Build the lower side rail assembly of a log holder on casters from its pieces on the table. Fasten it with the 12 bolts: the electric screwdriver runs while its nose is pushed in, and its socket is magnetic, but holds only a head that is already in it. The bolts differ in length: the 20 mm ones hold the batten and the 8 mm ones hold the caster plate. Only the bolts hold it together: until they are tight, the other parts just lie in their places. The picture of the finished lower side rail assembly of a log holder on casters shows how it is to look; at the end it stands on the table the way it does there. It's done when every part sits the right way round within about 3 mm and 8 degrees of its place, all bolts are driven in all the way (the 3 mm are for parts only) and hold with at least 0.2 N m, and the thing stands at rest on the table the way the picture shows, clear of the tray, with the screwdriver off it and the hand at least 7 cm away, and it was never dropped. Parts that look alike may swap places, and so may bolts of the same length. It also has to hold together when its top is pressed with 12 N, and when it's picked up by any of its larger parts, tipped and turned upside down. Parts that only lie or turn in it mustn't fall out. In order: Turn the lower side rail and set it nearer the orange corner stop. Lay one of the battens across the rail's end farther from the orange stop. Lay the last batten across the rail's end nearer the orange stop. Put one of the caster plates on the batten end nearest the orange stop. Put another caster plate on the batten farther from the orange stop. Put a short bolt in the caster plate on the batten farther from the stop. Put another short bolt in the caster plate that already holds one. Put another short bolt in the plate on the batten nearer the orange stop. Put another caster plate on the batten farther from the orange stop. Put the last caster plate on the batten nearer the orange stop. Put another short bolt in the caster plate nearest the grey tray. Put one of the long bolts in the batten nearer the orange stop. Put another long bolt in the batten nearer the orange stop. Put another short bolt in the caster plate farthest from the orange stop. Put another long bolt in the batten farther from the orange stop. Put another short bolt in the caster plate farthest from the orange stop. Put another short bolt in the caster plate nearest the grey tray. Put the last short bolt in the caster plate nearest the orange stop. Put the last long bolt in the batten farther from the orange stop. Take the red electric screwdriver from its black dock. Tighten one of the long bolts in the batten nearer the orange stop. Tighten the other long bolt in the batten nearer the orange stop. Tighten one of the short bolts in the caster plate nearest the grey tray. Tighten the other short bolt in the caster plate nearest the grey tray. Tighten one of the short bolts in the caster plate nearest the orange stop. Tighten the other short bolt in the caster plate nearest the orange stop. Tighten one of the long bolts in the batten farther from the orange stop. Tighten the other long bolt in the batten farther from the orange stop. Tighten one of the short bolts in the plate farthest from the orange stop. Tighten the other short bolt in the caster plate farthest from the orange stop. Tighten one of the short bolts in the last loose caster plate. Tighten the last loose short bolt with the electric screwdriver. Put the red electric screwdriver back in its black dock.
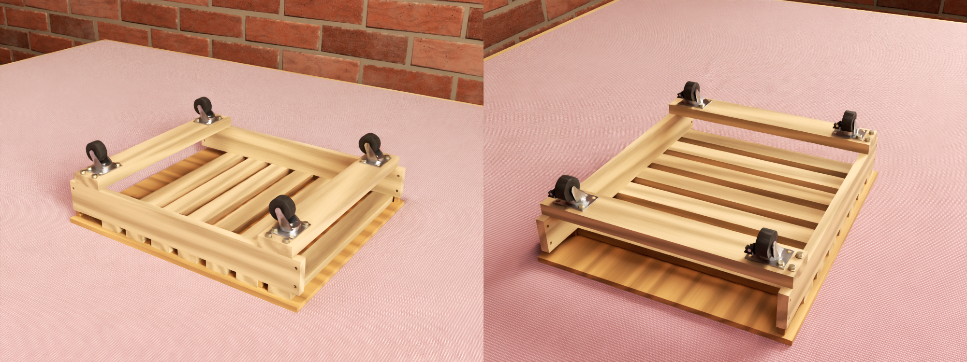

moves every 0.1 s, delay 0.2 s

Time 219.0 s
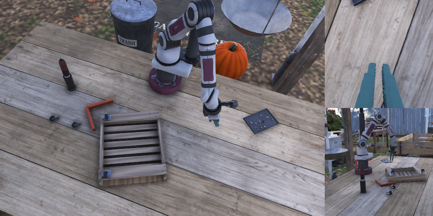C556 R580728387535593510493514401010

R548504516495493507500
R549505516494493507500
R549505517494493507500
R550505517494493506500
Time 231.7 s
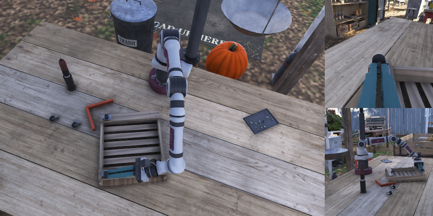C556 R466725325404526493493501600006

R500500500500500500504
R500501500
R500503500
hold
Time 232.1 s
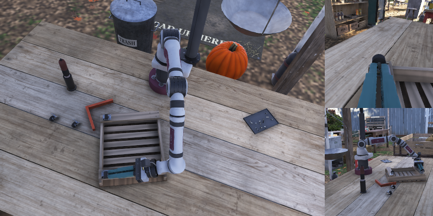C556 R466725325404526493493501600006

R500502500
hold
R500501500500500500515
R500501500500500500504
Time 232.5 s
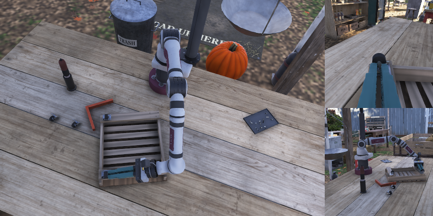C556 R466726325404526493493501600006

R500501500500500500494
hold
hold
hold
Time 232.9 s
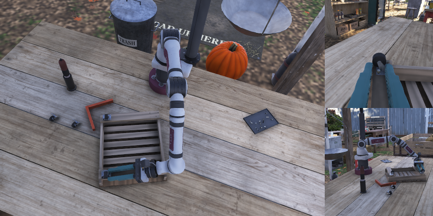C556 R466726325404526493493501600018

hold
hold
R500500500500500501496
hold
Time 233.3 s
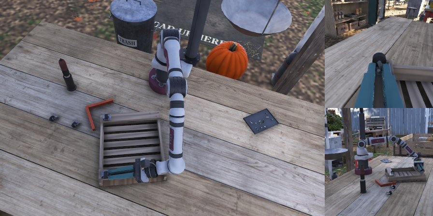C556 R466726325404527493493501600014

hold
hold
hold
hold
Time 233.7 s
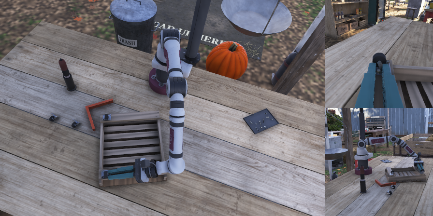C556 R466726325404526493493501600010

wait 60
R501499501
R503497501
R506494500
R511491502498501500500
R517489505497503499500
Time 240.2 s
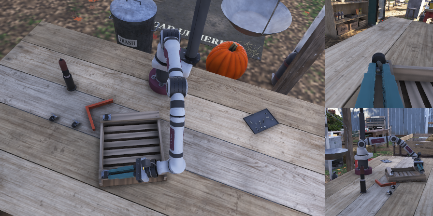C556 R466726325404526493493501600010

R524490509494506498500
R529493513490508497500
R537496518486512496500
R544499521483515495500
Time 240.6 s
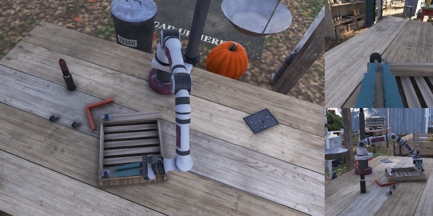C556 R474722327404527495497506600010

R547502524482517495500
R547504526481518495500
R548504527481519494500
R549504527481520494500
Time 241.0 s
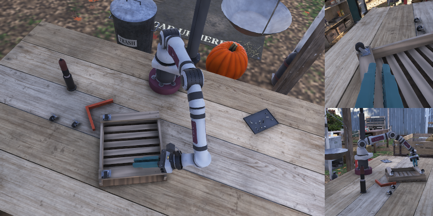C556 R491721337406535507517529594010

R550505526481520495500
R550506525482520495500
R550505524482520495500
R551505524483521495500
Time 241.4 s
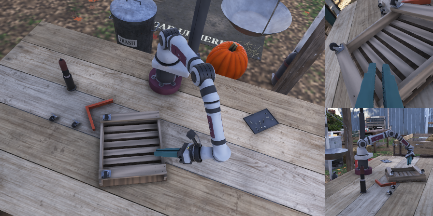C556 R512723349414546519544551574010

R551506525484521496500
R550507526484521496500
R550507524484521496500
R550505522485521497500
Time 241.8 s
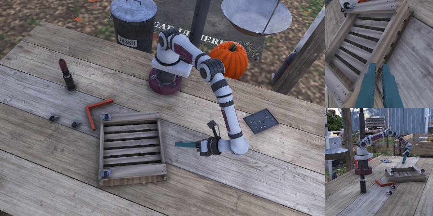C556 R534725360424558530565563543010

R551505522485522497500
R551506523486522497500
R552506522487522497500
R553505521487522497500
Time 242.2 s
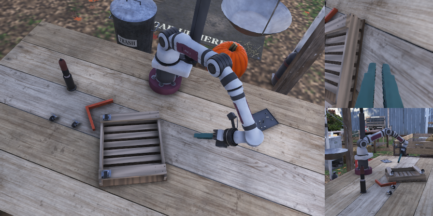C556 R556727371437569536576565506010

R552505521487522497500
R551505520487522497500
R551505520488522498500
R551505520488522498500
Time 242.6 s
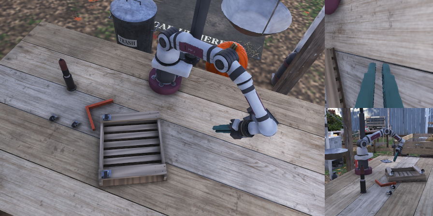C556 R578730381452579539574560469010

R550504520488522497500
R550503520488522496500
R551503519489522496500
R552504518489522497500
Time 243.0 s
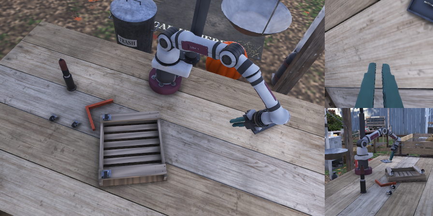C556 R599732390466587536560550438010

R553505519489523496500
R553505520488523495500
R552503519488522494500
R550501517489522494500
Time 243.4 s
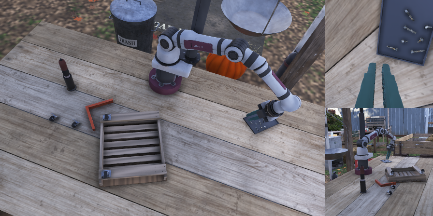C556 R621733400480593530537536414010

R543501515491519494500
R536502513492516495500
R526502509494511496500
R517501506496507496500
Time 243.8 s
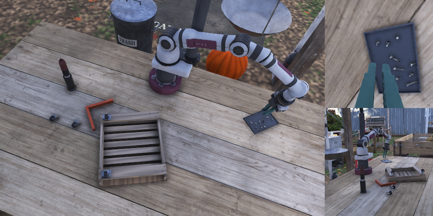C556 R641734408494598519510519402010

R510500503498504497500
hold
hold
hold
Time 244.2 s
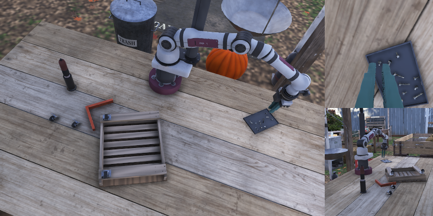C556 R649735412501599513499513401010

hold
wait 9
R500502500
R500505500
R500509500
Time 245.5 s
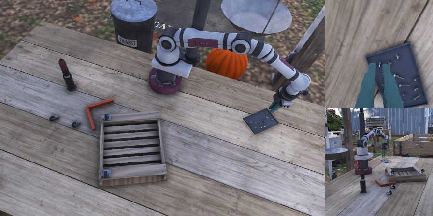C556 R649735412501599513499513401010

R500514501
R500516502
R499515502
R500511501500499500500
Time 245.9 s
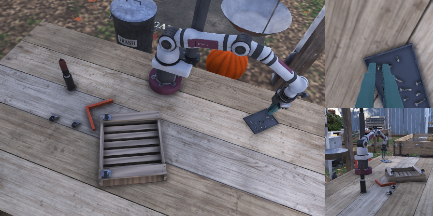C556 R649740412501599513499513401010

R500507500
R500503500
R500501500
hold
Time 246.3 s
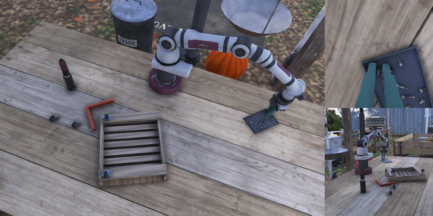C556 R649744412501599513500513401010

hold
hold
R500500500500500500490
hold
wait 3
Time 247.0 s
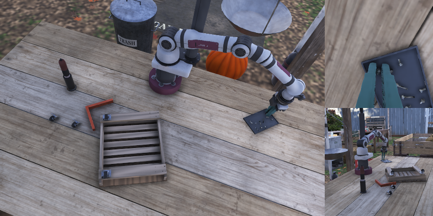C556 R649744412501599513500513401006

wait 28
R500499500
R500496500
R500493500
R501492500
R501492500
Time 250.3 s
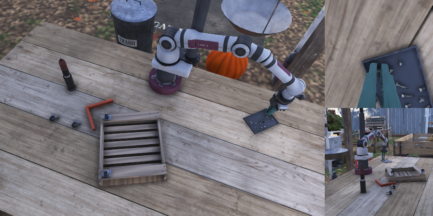C556 R649743412501599513500513401006

R499492500501500500500
R494494500502498501500
R487497499503495502500
R478497499506491503500
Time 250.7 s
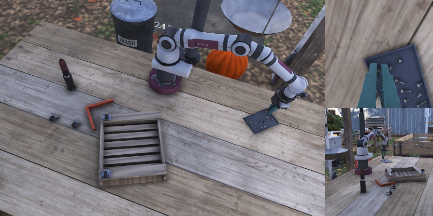C556 R648739412501599514500514401006

R469496499509488504500
R458495498511484505500
R450495499513481505500
R446494498514480505500
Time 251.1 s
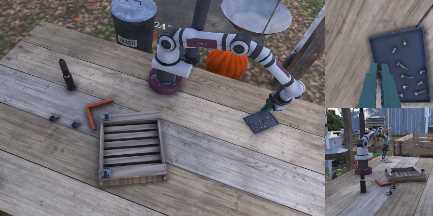C556 R637738411494597523514524404006

R445493498515479505500
R444493497515479505500
R444494497515479504500
R444493497515479503500
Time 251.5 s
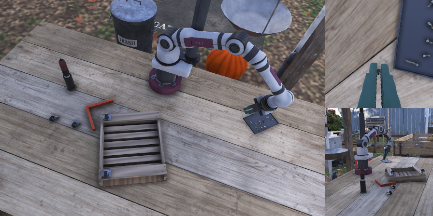C556 R614735409479590538540543419006

R444492497514480503500
R445492498514480502500
R445492499515480502500
R444492497515480502500
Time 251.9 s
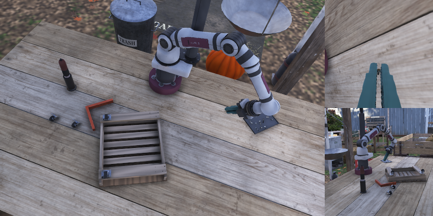C556 R590732407464581547559559444006

R445492494515480502500
R445491494516479502500
R445490495516479502500
R445490495516480502500
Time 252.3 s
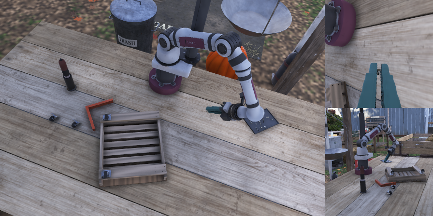C556 R567729405449569551569568478006

R445490495517480502500
R445491495517480502500
R445491495517480502500
R445490494518480502500
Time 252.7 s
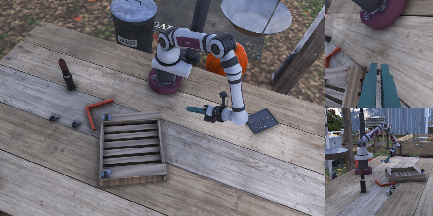C556 R543725402433556549570570516006

R446490494519479502500
R446492492519479501500
R446494490519480501500
R446496490519480501500
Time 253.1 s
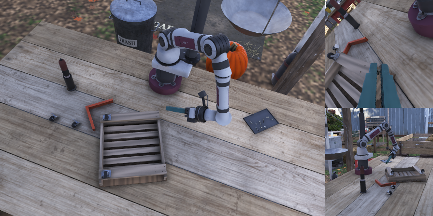C556 R519721399419542540558562553006

R447497490520479501500
R447497489520478500500
R447498489520479500500
R448499490520479500500
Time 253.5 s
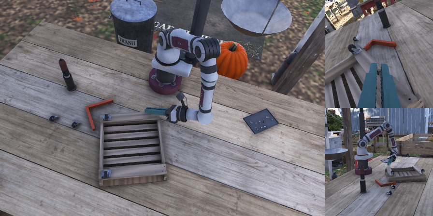C556 R495719394409531526538542583006

R450500491520479500500
R455503492517482499500
R461506493514485499500
R470508495511488500500
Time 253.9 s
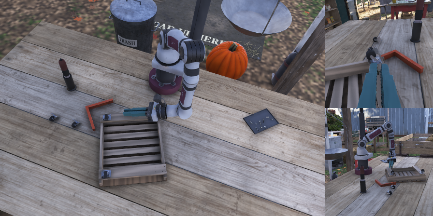C556 R472719390404526507511514598006

R478508496507492500500
R487507498
R493505499501498500500
R497503500
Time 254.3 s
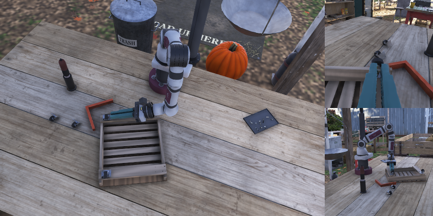C556 R460722388403526497497500600006

hold
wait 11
R500501500
R500502499
R500503499
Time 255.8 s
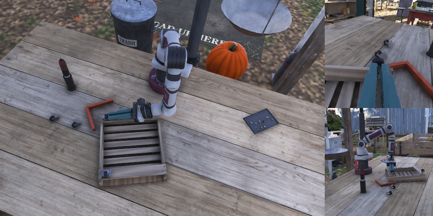C556 R459723388403526496496500600006

R499504500
R499504500
R499503500500500499500
R499502500
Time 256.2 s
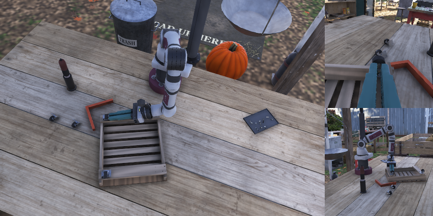C556 R459724387403526496496500600006

R499502500
R500502500
hold
hold
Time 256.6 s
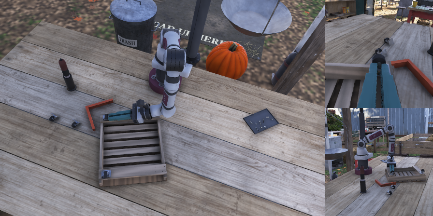C556 R459725387404526496496500600006

hold
hold
hold
hold
R500501500500500500504
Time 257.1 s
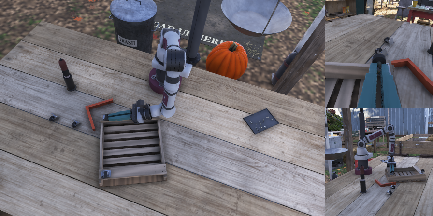C556 R459726387404527496496500600006

R500502500
R500502500
hold
hold
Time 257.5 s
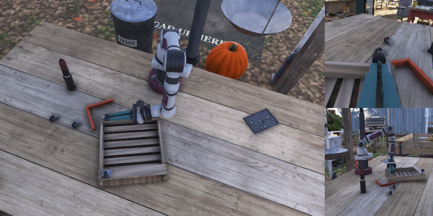C556 R459726387404526496496500600006

hold
R501501500500500500514
R501501500500500500504
R500501500500500500494
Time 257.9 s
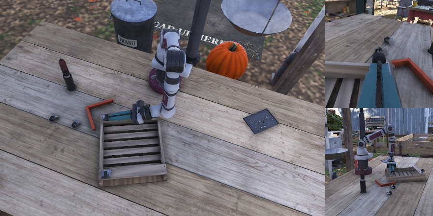C556 R459726387404527496496500600013

R500500500
hold
R500500500500500501496
hold
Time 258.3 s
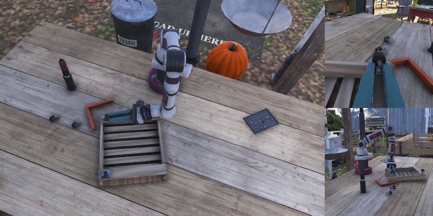C556 R459726387404527496496500600014

hold
hold
hold
hold
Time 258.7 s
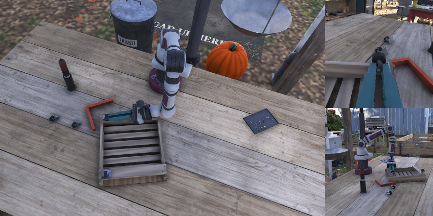C556 R459726387404527496496500600009

hold
hold
hold
hold
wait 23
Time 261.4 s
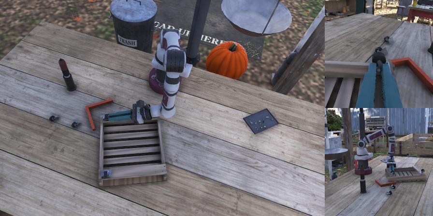C556 R459726387404527496496500600009

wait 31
R501500500
R502498500
R505496500
R507493501499500501500
R508488501497501501500
R507485501495504502505
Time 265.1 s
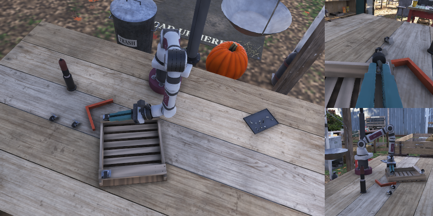C556 R460726388404527496496500600009

R506483502491507504500
R503483503486509506504
R498484504480512508500
R494486504476515510500
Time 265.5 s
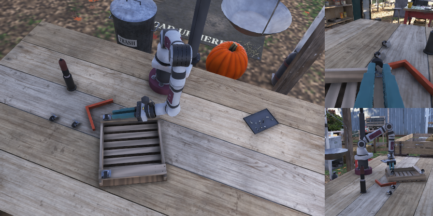C556 R463719388403524499501508600014

R492489504474516511500
R490490504474516511503
R489491504473516511500
R488493505473516512505
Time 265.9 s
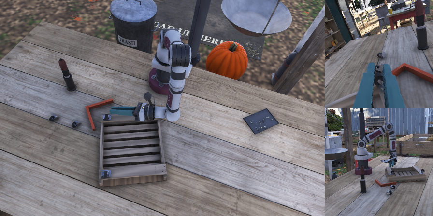C556 R461713390402514513518543589013

R488495505473516512500
R489495504473516512500
R490496504474516512500
R490497503474515512503
